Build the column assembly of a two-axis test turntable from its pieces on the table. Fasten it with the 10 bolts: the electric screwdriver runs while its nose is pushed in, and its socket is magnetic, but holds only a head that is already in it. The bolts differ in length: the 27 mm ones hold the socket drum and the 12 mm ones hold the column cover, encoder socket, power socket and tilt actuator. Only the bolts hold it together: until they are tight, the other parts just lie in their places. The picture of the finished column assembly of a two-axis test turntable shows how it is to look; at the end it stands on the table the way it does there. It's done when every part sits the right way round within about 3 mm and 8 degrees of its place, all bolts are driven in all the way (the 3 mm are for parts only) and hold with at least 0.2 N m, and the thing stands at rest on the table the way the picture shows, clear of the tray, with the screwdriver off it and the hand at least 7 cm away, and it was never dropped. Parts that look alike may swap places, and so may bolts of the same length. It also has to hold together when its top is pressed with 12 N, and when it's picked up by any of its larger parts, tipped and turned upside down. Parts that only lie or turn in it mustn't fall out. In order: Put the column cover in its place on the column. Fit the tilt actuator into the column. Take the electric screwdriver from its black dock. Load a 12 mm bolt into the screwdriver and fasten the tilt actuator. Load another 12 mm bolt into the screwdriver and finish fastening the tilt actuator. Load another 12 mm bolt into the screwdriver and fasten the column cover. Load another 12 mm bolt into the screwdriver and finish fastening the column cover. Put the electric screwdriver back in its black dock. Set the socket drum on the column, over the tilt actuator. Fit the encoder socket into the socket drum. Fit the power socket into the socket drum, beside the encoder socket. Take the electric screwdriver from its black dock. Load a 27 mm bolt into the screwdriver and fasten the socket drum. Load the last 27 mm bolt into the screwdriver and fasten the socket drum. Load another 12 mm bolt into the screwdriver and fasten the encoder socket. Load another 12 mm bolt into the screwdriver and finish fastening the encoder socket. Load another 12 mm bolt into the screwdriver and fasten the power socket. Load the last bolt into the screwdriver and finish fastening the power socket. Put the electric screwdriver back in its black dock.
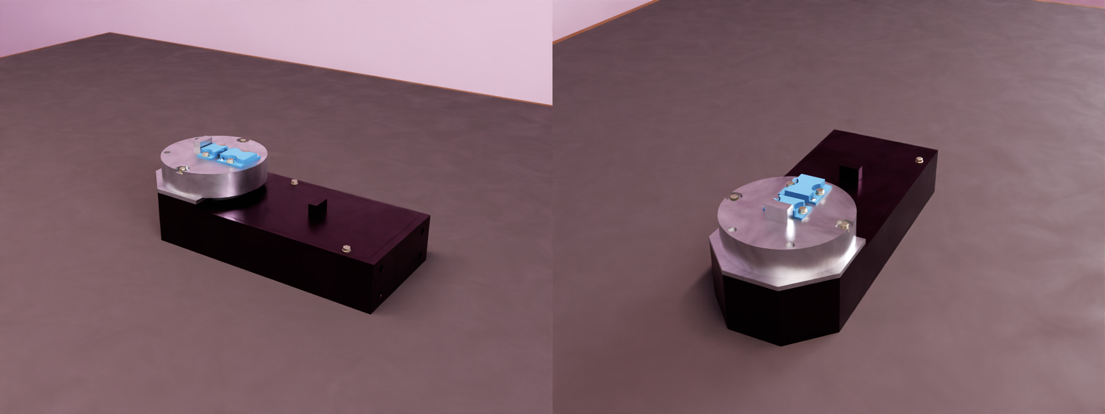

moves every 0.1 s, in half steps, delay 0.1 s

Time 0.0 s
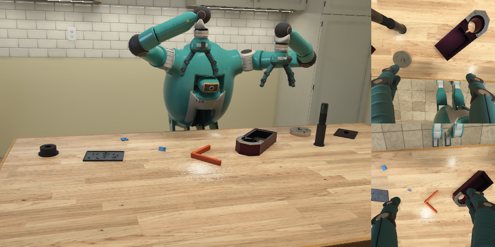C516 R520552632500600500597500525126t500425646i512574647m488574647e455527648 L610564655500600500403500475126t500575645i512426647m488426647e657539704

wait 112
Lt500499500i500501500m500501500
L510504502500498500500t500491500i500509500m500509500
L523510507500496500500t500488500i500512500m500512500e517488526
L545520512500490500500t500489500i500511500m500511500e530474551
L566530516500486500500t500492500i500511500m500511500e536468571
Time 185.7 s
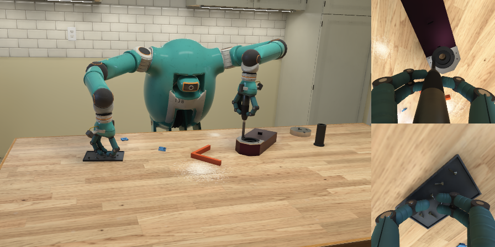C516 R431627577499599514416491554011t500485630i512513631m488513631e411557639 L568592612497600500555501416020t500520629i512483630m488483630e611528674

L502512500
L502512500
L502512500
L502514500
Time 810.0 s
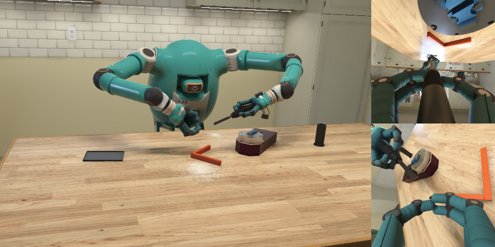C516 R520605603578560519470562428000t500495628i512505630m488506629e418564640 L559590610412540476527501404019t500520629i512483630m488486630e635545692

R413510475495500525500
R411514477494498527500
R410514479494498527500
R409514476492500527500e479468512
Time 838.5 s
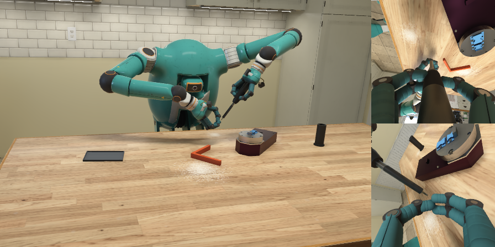C516 R545607634579557520473564428000t500495628i512505629m488505630e426566637 L563580637446582481541505409019t500520629i512483630m488486630e637515708

hold
hold
hold
hold
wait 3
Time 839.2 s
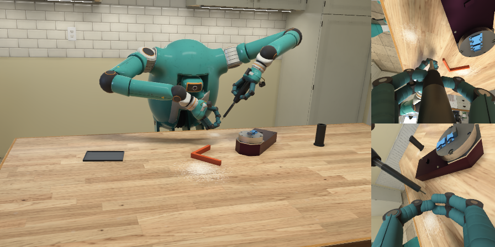C516 R545607634579557520473564428000t500495628i512505629m488505630e426566637 L564579637446582480541505409019t500520629i512483630m488486630e638515709

hold
hold
hold
hold
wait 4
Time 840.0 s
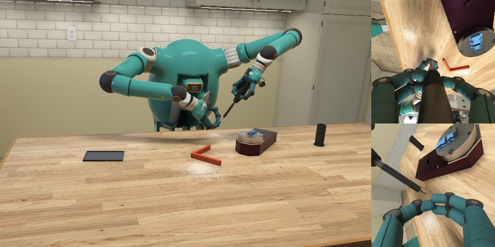C516 R545607634579557520473564428000t500495628i512505629m488505630e426566637 L564579637446582480541505409019t500520629i512483630m488486630e638515709

hold
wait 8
L500498500
R494496499t500499500i500501500m500501500 L505494497500500498500
R486490497t500495501i500505501m500505501 L510488492501500494500
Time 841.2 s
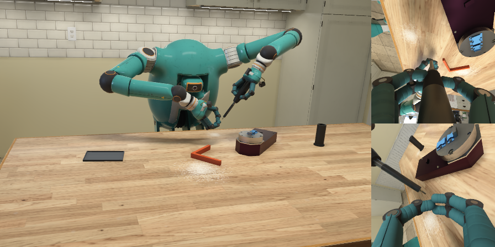C516 R545607634579557520473564428000t500495628i512505629m488505630e426566637 L564579637446582480541505409019t500520629i512483630m488486630e638515709

R471482494498498502500t500491501i500508501m500508501 L520480474504500482500
R455476490495498505500t500492501i500507501 L530474453509500469500
R435476486491496512500 L539476435511500457500
R422476483486490519500 L543482423513500450500
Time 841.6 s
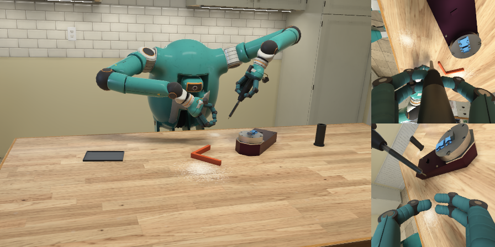C516 R539604633578559520472562427007t500488629i512511630m488512630e421563639 L569575632457589483542503409019t500520629i512483630m488486630e633512704

R414480482480488526500 L543488421513500448500e411468418
R409484485480486528500 L540494427512500452500
R407484484479484530500 L530502447509500465500
R410484483479484530500e471448520 L517516469505500478500
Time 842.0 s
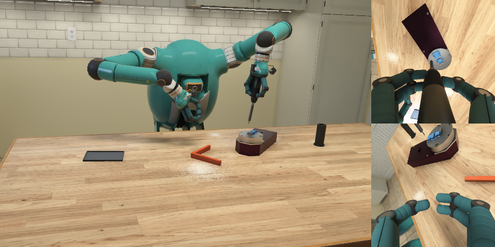C516 R520600629565574517469546417010t500486629i512513631m488513631e411552643 L579573615492599493542497409019t500520629i512483630m488486630e616506686

R410484483481482531500 L511524486501500488500
R410484483483482531500 L503526497
R410486483483482531500 L500520500
R407486484485482534500 L500516500m500508496
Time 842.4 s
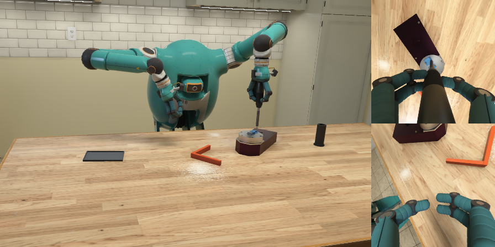C516 R499596625544589511472526408010t500486629i512513631m488513631e404542648 L582578611502600495541495409019t500520629i512483630m488486630e611508681

R407486484487480534500
R410486483487480532500
R412486483489482532500e486474519
R417488484489482530500
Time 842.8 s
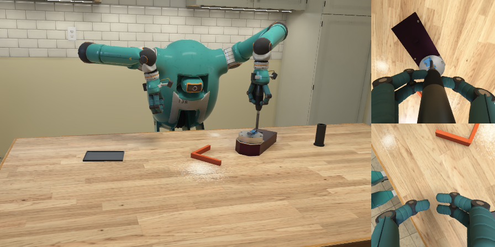C516 R478594621520598506482509402010t500486629i512513631m488513631e400537653 L582580611502600495541495409019t500520629i512483630m488486630e611509681

R435490488493486525500
R457494493496490518500
R477496495
R492500498499498504500
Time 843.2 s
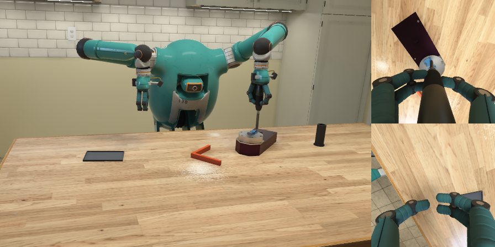C516 R463591618502600501492501400010t500486629i512513631m488513631e397533656 L582580611502600495541495409019t500520629i512483630m488486630e611509681

hold
R502500500500500500500
hold
hold
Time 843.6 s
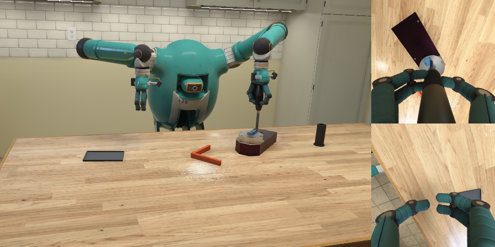C516 R462591618500600501493501400010t500486629i512513631m488513631e397533656 L582580611502600495541495409019t500520629i512483630m488486630e611508681

hold
hold
hold
hold
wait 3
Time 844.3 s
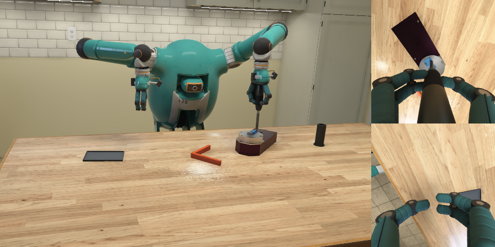C516 R462591618500600501492501400010t500486629i512513631m488513631e397533656 L582580611502600495541494409019t500520629i512483630m488486630e611508681

hold
hold
hold
hold
Li500514493
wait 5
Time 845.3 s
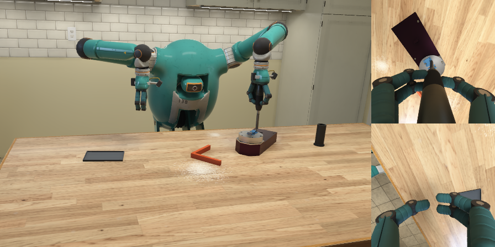C516 R462591618500600501492501400010t500486629i512513631m488513631e397533656 L582580611502600495541495409019t500520629i512483630m488486630e611508681

hold
hold
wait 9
L500500500
L500502502
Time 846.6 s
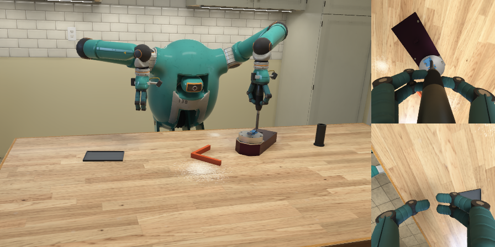C516 R462591618500600501492501400010t500486629i512513631m488513631e397533656 L582580611502600495541494409019t500520629i512483630m488486630e611508681

L500504502
L500504500
L500504500
L498504500
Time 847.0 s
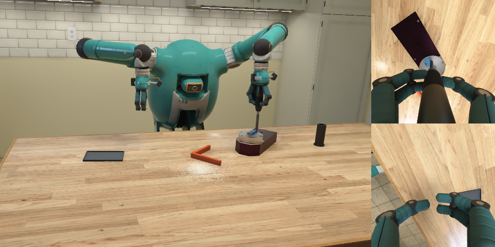C516 R462591618500600501492501400010t500486629i512513631m488513631e397533656 L582581611502600495541495409019t500520629i512483630m488486630e611509681

hold
L500500500
hold
hold
hold
hold
hold
hold
hold
hold
hold
hold
hold
hold
hold
hold
hold
Li500513493
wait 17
L500500500
L500504502
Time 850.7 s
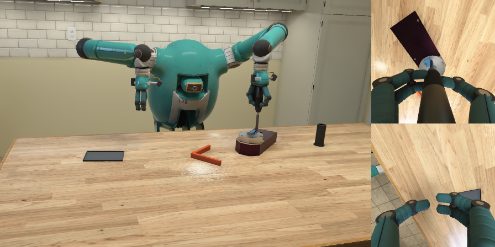C516 R462591618500600501492501400010t500486629i512513631m488513631e397533656 L582582611502600495541495409019t500520629i512483630m488486630e611509681

L500510502
L500512500
L500512500
hold
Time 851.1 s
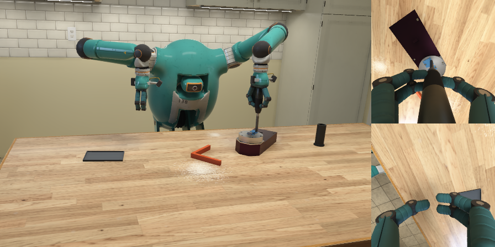C516 R462591618500600501492501400010t500486629i512513631m488513631e397533656 L581583611502600495541494409019t500520629i512483630m488486630e612510681

hold
Li500513494
R500500500
L502510502e505512497
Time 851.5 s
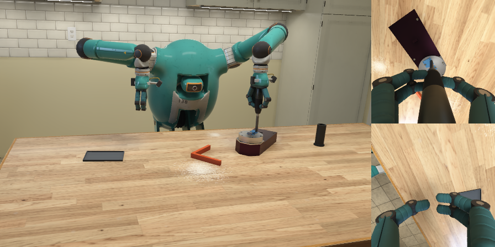C516 R462591618500600501492501400010t500486629i512513631m488513631e397533656 L581583611502600495541494409019t500520629i512483630m488486630e612510680

L502512502
L502512502
L500510500
hold
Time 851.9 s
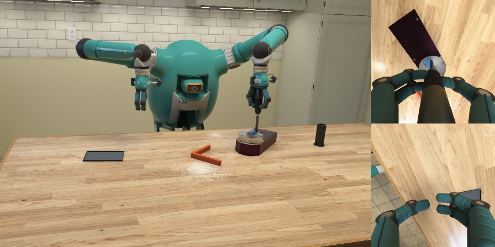C516 R462591618500600501492501400010t500486629i512513631m488513631e397534656 L581584611502600494541494409019t500520629i512483629m488486630e612511680

L502512500
L502514502
hold
hold
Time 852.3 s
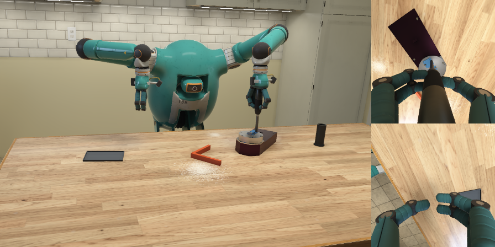C516 R462591618500600501492501400010t500486629i512513631m488513631e397534656 L581584611502600494541494409019t500520628i512483629m488486630e612511680

L502512500
hold
L502514500
hold
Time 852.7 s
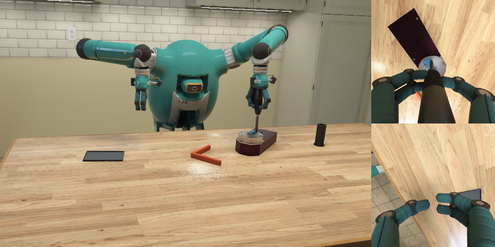C516 R462591618500600501492501400010t500486629i512513631m488513631e397534656 L581584611502600494541494409019t500520628i512483629m488486630e612511680

hold
hold
L502514502
hold
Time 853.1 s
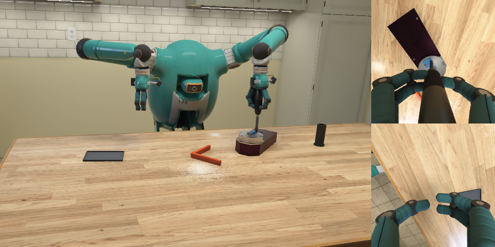C516 R462591618500600501492501400010t500486629i512513631m488513631e397534656 L581585611502600494541494409019t500520628i512483629m488486629e612511680

Li500512495
hold
hold
hold
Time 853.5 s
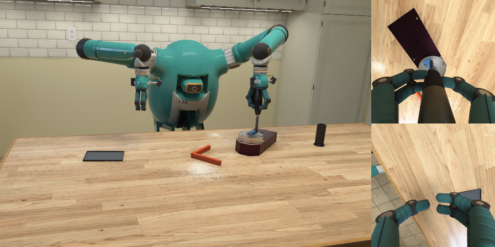C516 R462591618500600501492501400010t500486629i512513631m488513631e397534656 L581585611502600494541494409019t500520628i512483629m488486629e612511680

L502514502
hold
hold
L502514500
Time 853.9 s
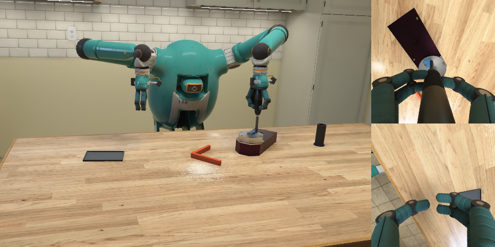C516 R462591618500600501492501400010t500486629i512513631m488513631e397534656 L581585611502600494541494409019t500520628i512483629m488486629e612511680

hold
hold
hold
hold
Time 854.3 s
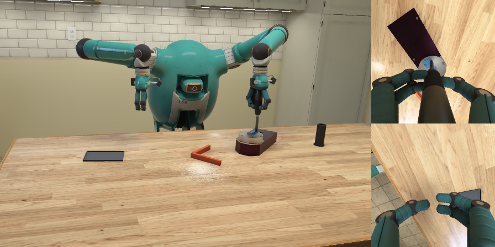C516 R462591618500600501492501400010t500486629i512513631m488513631e397534656 L581585611502600494541494409019t500520628i512483629m488486629e612512680

hold
L502514502
hold
hold
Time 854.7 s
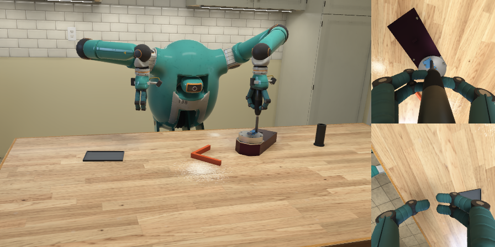C516 R462591618500600501492501400010t500486629i512513631m488513631e397534656 L581585611502600494541494409019t500520628i512483629m488486629e612512680

L502514500
hold
hold
L502514502
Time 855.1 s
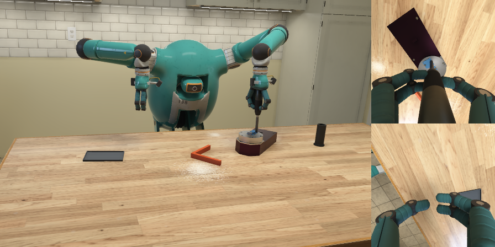C516 R462591618500600501492501400010t500486629i512513631m488513631e397534656 L581585611502600494541494409019t500520628i512483629m488486629e612512680

hold
hold
L502514500
hold
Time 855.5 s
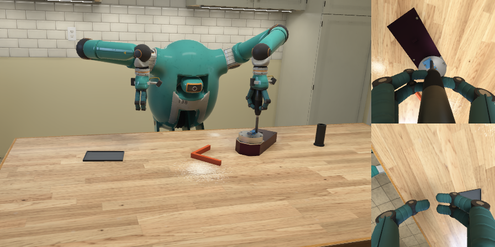C516 R462591618500600501492501400010t500486629i512513631m488513631e397534656 L581585611502600494541494409019t500520628i512483629m488486629e612512680

hold
hold
hold
L502514502
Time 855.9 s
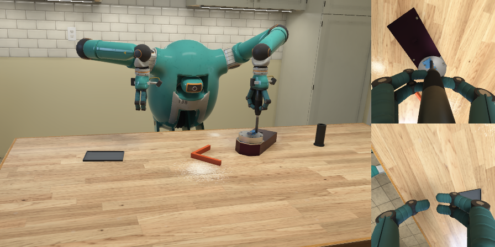C516 R462591618500600501492501400010t500486629i512513631m488513631e397534656 L581585611502600494542494409019t500520628i512482629m488486629e612512680

hold
hold
hold
hold
